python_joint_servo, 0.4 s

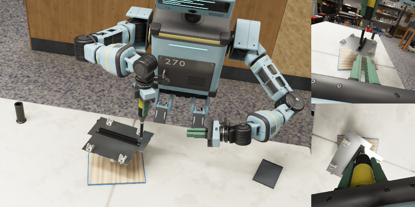R joints 119 31 -84 97 -83 99 -58, 493 -133 313, 0 0 -100, 82 57 0, 35. L joints 71 46 -62 99 -43 45 -78, 482 63 227, 0 -99 -17, -100 0 1, 9. Torso joints 449. Base. Camera 1718 47 1291, -79 -9 -60, -16 98 7
right.servo_j([2.072, 0.545, -1.459, 1.696, -1.442, 1.728, -1.015])
right.gripper.move(0.035)
left.servo_j([1.231, 0.795, -1.077, 1.724, -0.744, 0.790, -1.361])
left.gripper.move(0.009)
torso.move(0.449)
base.move(0.000, 0.000, 0.000)

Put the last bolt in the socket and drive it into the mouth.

right.servo_j([2.063, 0.567, -1.462, 1.708, -1.450, 1.724, -1.026])
right.gripper.move(0.025)
left.servo_j([1.309, 0.907, -1.016, 1.779, -0.679, 0.872, -1.280])
left.gripper.move(0.010)
